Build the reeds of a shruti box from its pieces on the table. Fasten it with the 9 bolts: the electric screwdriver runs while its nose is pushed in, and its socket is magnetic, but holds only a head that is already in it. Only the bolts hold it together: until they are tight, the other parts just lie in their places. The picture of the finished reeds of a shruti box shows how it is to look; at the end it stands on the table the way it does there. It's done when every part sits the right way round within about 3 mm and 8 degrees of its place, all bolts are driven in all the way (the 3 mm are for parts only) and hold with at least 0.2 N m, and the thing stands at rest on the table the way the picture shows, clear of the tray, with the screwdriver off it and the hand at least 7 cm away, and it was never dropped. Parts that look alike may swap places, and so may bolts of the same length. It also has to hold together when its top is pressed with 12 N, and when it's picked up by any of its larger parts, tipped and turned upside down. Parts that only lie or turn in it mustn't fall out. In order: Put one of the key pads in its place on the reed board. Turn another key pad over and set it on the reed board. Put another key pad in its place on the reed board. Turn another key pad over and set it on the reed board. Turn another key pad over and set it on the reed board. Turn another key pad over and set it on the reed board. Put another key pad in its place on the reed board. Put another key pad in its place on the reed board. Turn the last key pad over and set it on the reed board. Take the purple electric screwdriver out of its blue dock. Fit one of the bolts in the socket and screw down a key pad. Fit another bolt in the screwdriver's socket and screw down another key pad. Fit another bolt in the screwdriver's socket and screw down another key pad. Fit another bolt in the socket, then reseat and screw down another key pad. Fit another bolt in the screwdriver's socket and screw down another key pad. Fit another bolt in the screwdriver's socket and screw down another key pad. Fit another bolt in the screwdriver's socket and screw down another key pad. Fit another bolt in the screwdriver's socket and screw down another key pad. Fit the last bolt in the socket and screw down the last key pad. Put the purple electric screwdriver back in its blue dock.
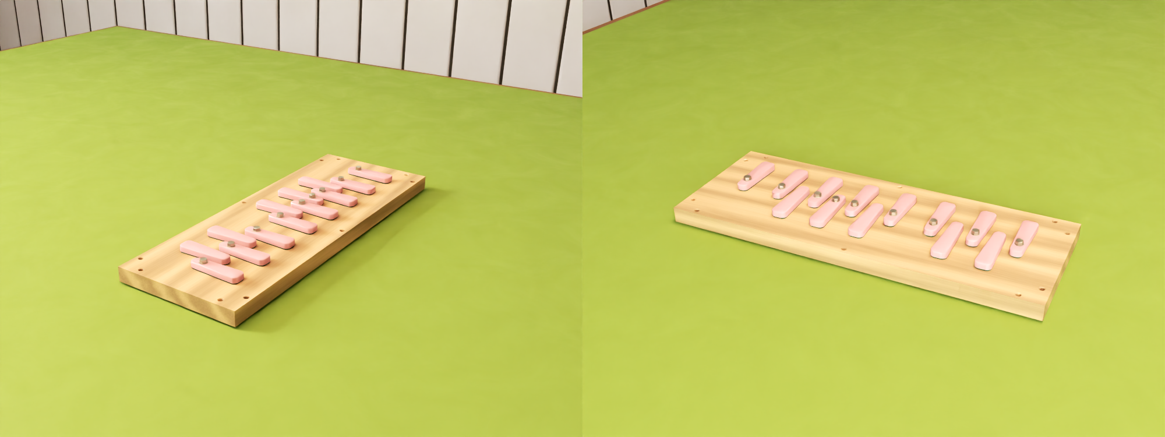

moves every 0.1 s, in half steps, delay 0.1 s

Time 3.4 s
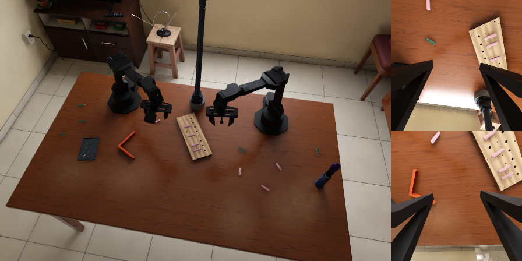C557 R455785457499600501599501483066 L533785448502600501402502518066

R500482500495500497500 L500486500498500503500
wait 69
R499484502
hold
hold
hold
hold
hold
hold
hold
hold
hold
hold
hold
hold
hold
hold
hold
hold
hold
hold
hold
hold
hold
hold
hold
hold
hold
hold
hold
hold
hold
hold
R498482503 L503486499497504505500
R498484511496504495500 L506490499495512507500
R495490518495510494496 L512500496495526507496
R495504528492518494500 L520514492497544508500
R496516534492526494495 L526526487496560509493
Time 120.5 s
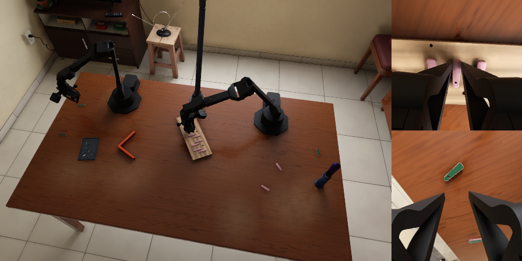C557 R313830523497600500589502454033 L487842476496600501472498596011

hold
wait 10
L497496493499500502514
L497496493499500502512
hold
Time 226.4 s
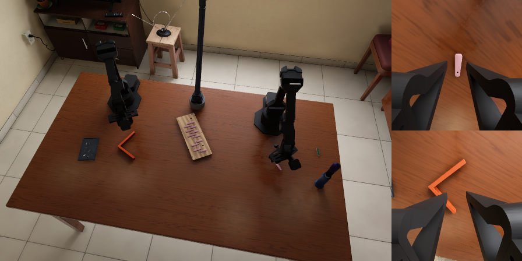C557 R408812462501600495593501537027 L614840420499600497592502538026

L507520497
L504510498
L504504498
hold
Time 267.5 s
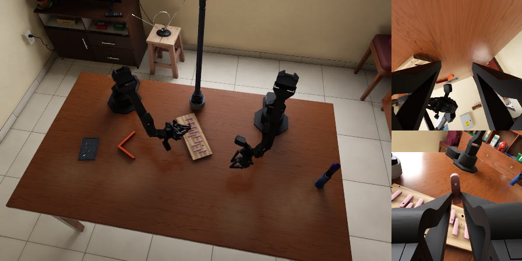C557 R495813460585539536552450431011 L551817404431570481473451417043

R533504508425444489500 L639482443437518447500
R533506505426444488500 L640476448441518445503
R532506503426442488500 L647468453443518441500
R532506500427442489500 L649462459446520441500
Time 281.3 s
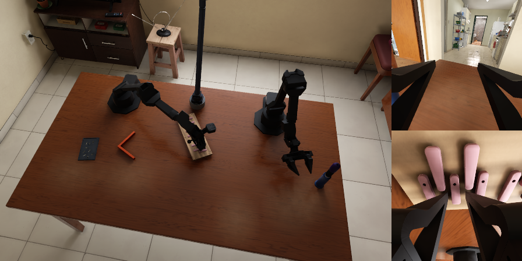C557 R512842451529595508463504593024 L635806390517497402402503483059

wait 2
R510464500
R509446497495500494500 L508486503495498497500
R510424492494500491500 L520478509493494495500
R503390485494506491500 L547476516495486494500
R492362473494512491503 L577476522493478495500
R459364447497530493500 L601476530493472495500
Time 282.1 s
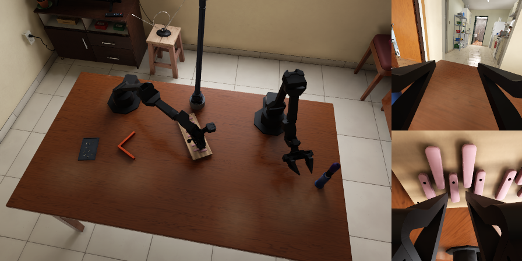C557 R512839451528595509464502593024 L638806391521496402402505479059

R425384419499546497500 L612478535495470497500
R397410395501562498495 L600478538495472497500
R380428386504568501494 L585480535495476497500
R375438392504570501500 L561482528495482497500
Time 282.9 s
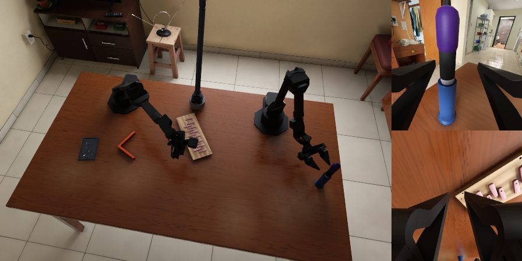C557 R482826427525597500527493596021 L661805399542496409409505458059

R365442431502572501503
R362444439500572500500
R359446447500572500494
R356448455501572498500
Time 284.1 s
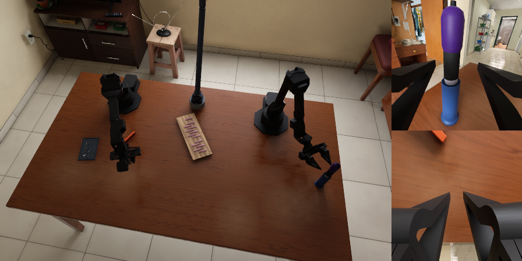C557 R413821411512599492599488505021 L662805399543496410410505457059

R349462525499578502500
R350460535499578502500
R351460543499580502500
R354462553499582502500
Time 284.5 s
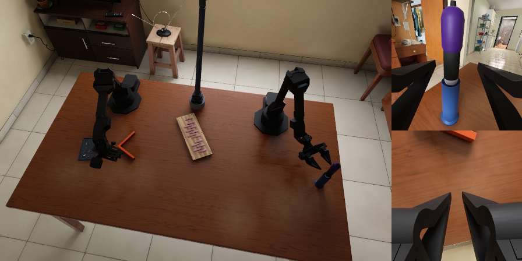C557 R390820416507599492592490462015 L662805399543496410410505457059

R358466558499582502500
R365470565499582502503
R370472573499582504497
R375476579499582504500
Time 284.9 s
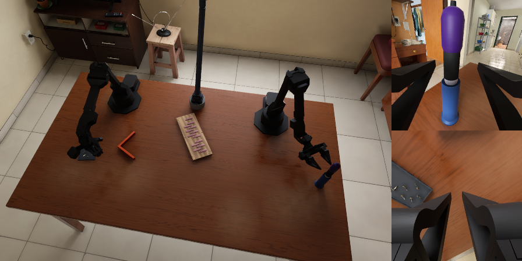C557 R368819425503600493565493424018 L662805399543496410410505457059

R382478584499582504500
R398480581498574503500
R416480573498564503500
R439480557497548505500
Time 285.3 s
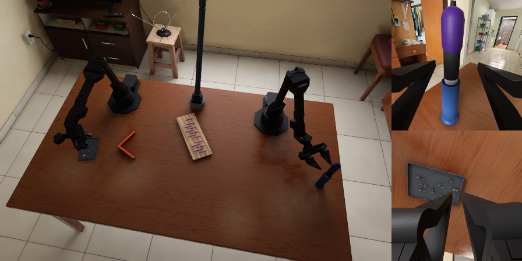C557 R350819438499600496526496403012 L662805399543496410410505457059

R456480543495534504500
R471480528495522504500
R479478520495516504500
hold
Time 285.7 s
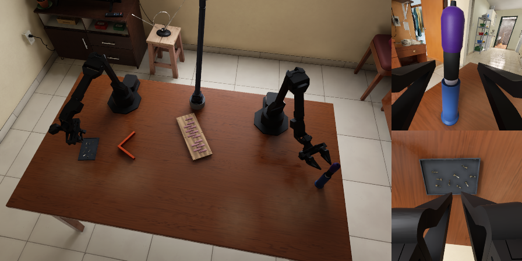C557 R344820445498600497507497400012 L662805399543496410410505457059

hold
R493478503
hold
hold
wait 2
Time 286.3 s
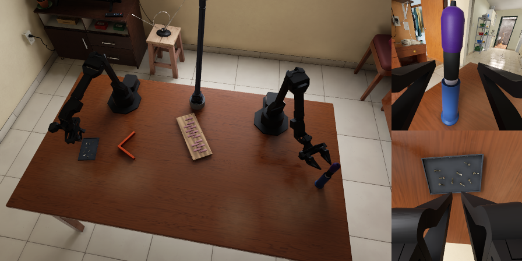C557 R343820446498600498505498400012 L662805399543496410410505457059

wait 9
L504484501
L509486494
L516492487496498499503
L528496478496496499500
L533496469496496499493
L529494469496496499500
L519490472496498499495
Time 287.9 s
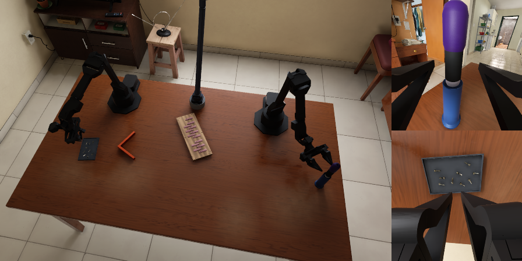C557 R343820446498600498505498400012 L665806397544496410410505456055

L513488477
L510486482497498498500
hold
hold
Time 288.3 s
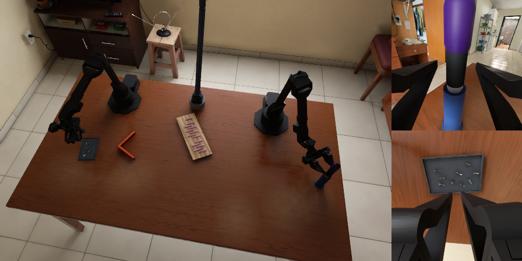C557 R343820446498600498505498400012 L667807394545496411411505455054

hold
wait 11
L501484488
L503482478
L508480467496502499500
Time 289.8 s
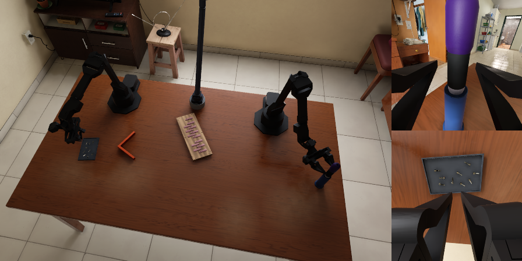C557 R343820446497600498505498400012 L667807393545496411411505454054

L517480454
L522482450
L525482454
L522482464
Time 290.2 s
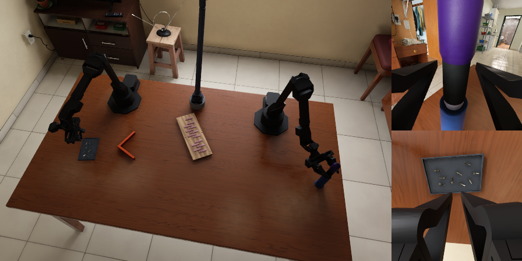C557 R343820446497600498505498400012 L670806387544497410411505455054

L520484475
L514484483
L511484488
hold
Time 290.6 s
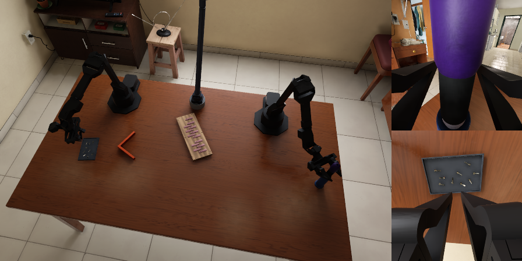C557 R343820446497600498505498400012 L671806384544497410411505456054

hold
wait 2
L507482497494498498460
L507482497494498498460
L505482496494500498460
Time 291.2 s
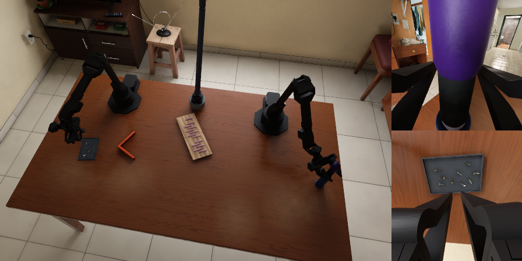C557 R343820446497600498505498400012 L671806384545497411411505455044

L505482496494500498460
hold
hold
hold
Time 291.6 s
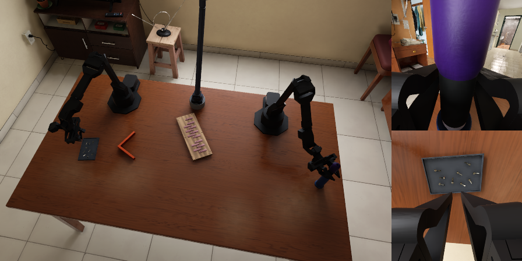C557 R343820446497600498505498400012 L672806384545497411411505455029

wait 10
L505480496
L504462498492500497500
L504440498489500495500
L503426499
L503412499
L503402499
L503394499
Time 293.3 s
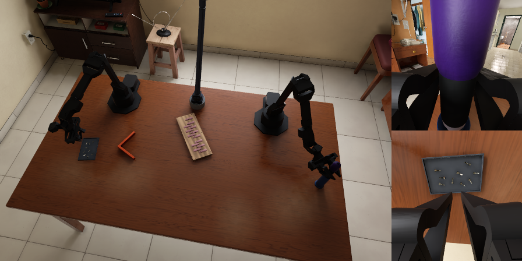C557 R343820446497600498505498400012 L671802384544497410411504456029

L503376499
L502360501
L502344501
L498338503
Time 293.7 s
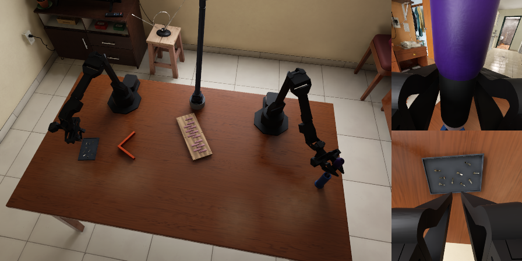C557 R343820446497600498505498400012 L671791384544497410411504456029

L494342513
L486358527
L474394548489500495500
L466430567491500496500
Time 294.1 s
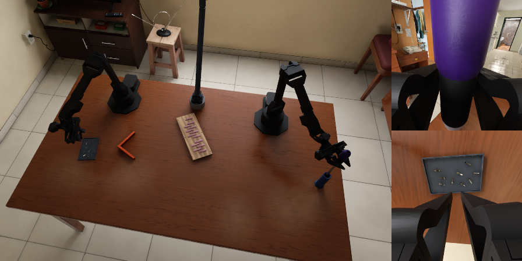C557 R343820446497600498505498400012 L671775386545497411411504455029

L463460572
L465476566
L470476550
L477474537
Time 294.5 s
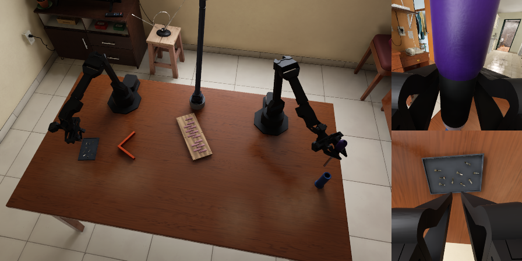C557 R343820446497600498505498400012 L666772396545496411411504455029

L482472526
L488472518
L489472512
hold
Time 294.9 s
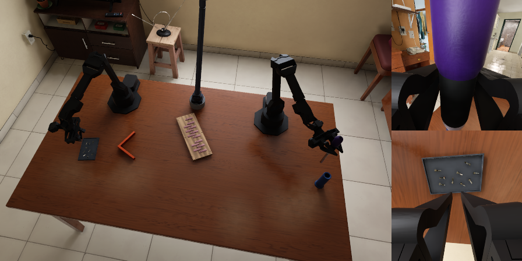C557 R343820446497600498505498400012 L664772400545496411411504455029

hold
hold
hold
hold
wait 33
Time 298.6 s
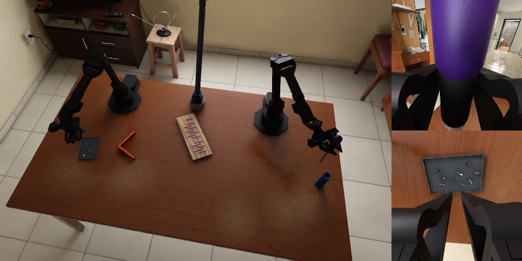C557 R343820446497600498505498400012 L664773400545496411411504455029

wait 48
R496480499493496503500
R499482502493488503500
R502488504495470504500
R507494507495454504500
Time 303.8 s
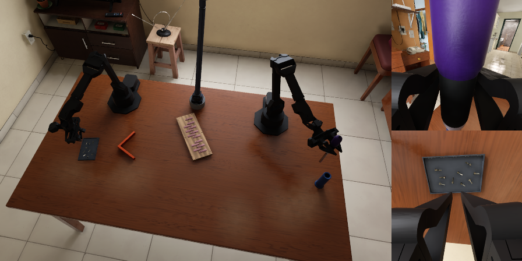C557 R343820447497600498511498401012 L664773400545496411411504455029

R509500511495438504500
R513504513495426504500
R514506515495420504500
R514508515495418504500
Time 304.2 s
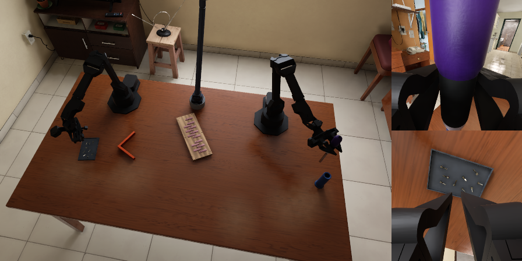C557 R345824449498600497548499413012 L664773400545496411411504455029

R514508515497418505500
R516508516497416505500
R516508516497416505500
R518508517497416505500
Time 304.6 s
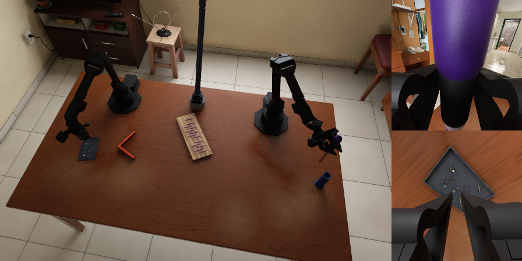C557 R347828452499600498583500445012 L664773400545496411411504455029

R518510517495416504500
R518512517495418504500
R515526513495432504500
R515546510498452503500
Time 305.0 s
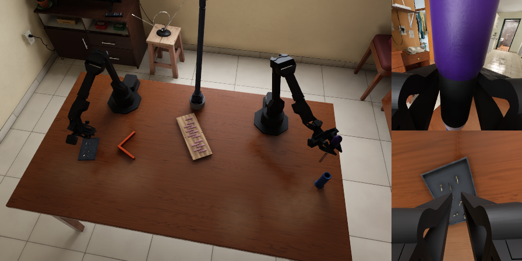C557 R349833456499600497599501487012 L664773400545496411411504455029

R511552505499472502500
R509550501
R504536498500492500500
R502522497
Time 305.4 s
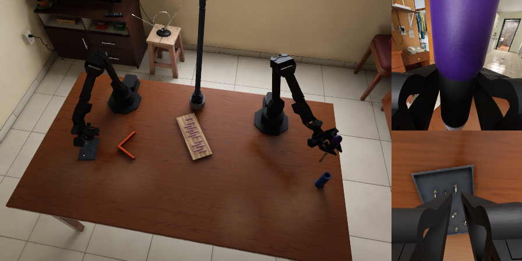C557 R350841457499600497600501499012 L664773400545496411411504455029

R502512497
hold
hold
hold
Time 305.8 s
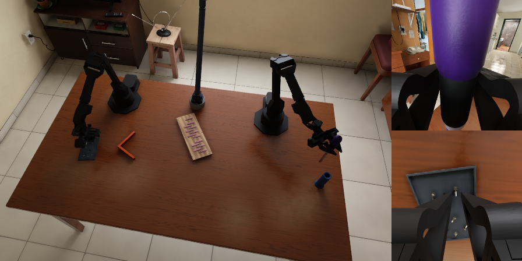C557 R350843457499600497600501499012 L664773400545497411411504455029

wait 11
R502502497
R503506495
R503512495
R503514495
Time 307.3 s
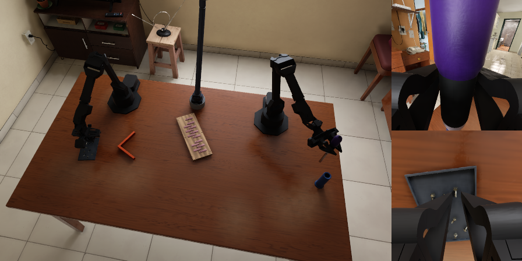C557 R350844457499600497600501499012 L664773400545497411411504455029

R503512495
R505508496
R505506496
R505506496
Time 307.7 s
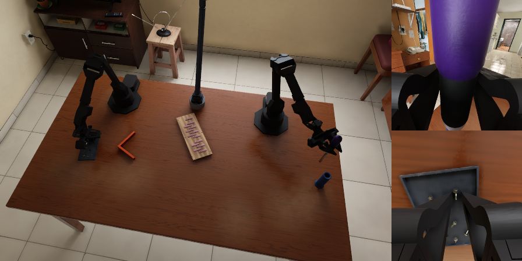C557 R350846457499600497600501500012 L664773400545497411411504455029

R503506495
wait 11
R503504495499498502496
hold
R505504496498500499497
R508504496498500499497
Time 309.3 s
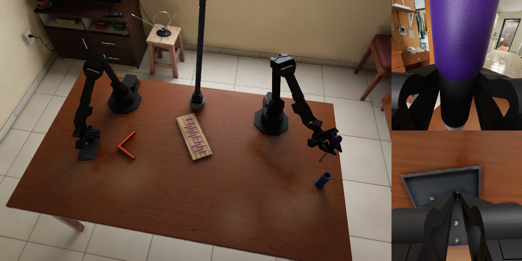C557 R350846457498600497600502500005 L664773400545497411411504455029

hold
R507506497498500499497
hold
hold
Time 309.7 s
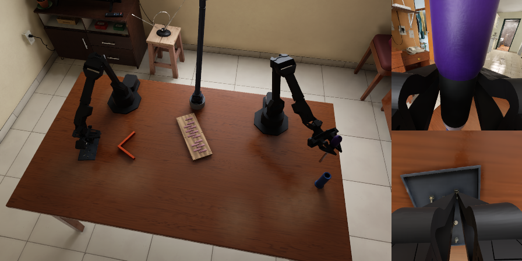C557 R350846457498600497600502500002 L664773400545497411411504455029

R508506498501500498504
hold
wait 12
R505496496498500499500 L492466497493502495500
R500470490494500501500 L485466483492506494500
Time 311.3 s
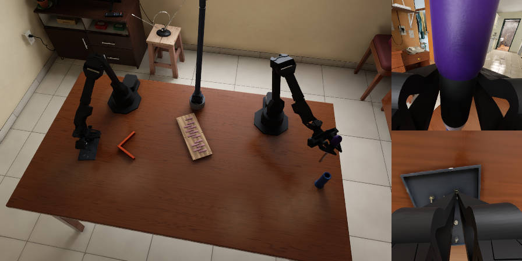C557 R350846457498600497600502500002 L664773400545497411411504455029

R502442482492502502500 L469462464489510495500
R513414475492508497500 L445454438486518493500
R534406458491520492500 L422448420483526493500
R573434443495534479500 L403442409480532494500
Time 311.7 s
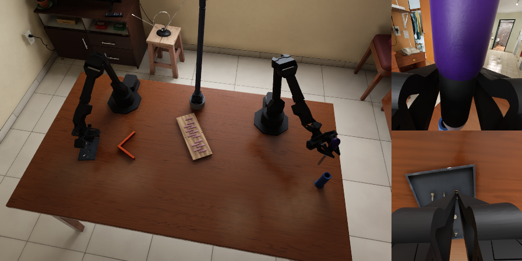C557 R351839456501600497600499495002 L657772393538495408408504462029

R607466433499546470500 L389440407478534492500
R627486425505552465500 L378440409477536494500
R636496426509554462500 L369442415477536494500
R640496431513552463500 L364444423478536497500
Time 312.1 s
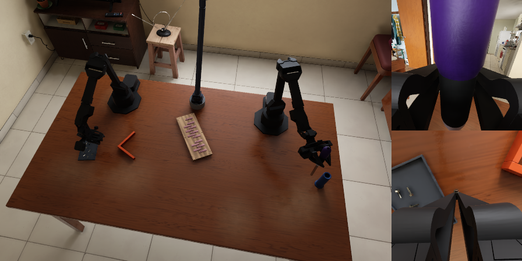C557 R369837447517598498593483466002 L640768379520488403402504479029

R642492438516552463500 L361446431477534499500
R645490444521550463500 L358448439477534499500
R648486451525548464500 L353450445477534499500
R651480461528546466500 L352452454477532501500
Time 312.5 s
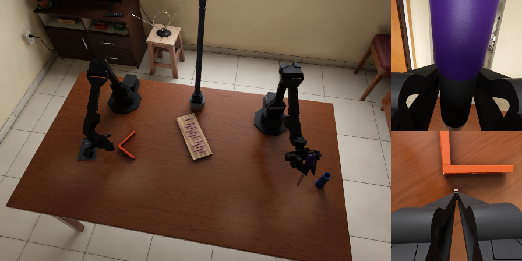C557 R391838439536593502573473438002 L618765369502481402400504497029

R654474470531544465500 L351454463477532501500
R654470477534542468500 L350456472478532504500
R654470484537540467500 L349458479478532504500
R652470488540536470500 L347460487478532504500
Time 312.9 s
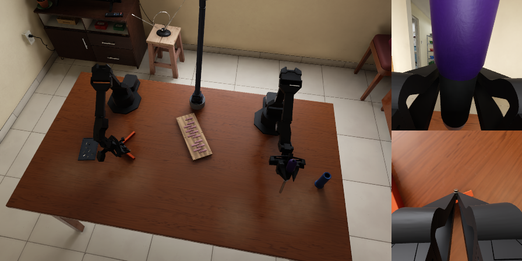C557 R414836436553584510550478416002 L594765363485474404401504514029

R644470492538532473500 L345462493479532505500
R624470496535524478500 L345464500479532505500
R602464497524518483500 L345466507480530508500
R570452497512510486500 L348466517480530508500
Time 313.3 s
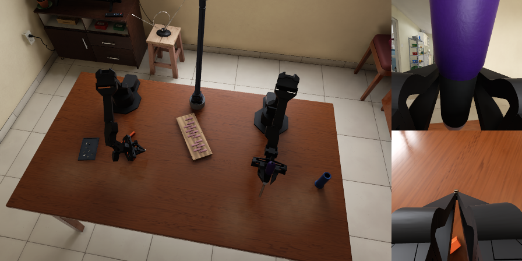C557 R434834437565574518534493406002 L570765362470469410405504530029

R545444495501506491500 L348464527479530510500
R527448492 L350464535479530510500
R518450491 L351466543480530511500
L354468550482530512500
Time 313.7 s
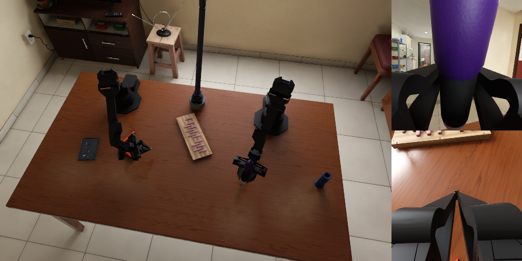C557 R439831438567571519531497405002 L547766366457463418411504545029

L357468557482530512500
L359468563482530512500
L363470568484528513500
L366472575484528513500
